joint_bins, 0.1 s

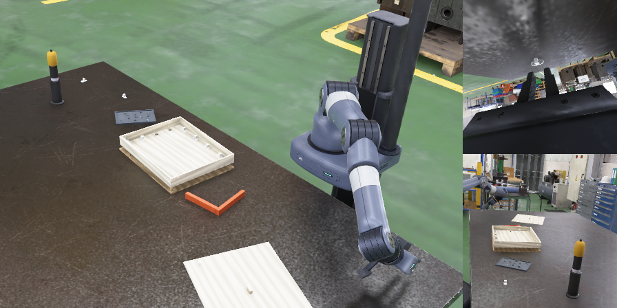R joints -46 85 18 39 109 53, 365 504 40, -77 6 -64, -8 -100 0, 19. Torso joints 430. Base. Camera 1514 964 1062, -60 -60 -54, -73 68 5

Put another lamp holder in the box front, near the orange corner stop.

128 128 128 128 128 128 43 128 128 128 128
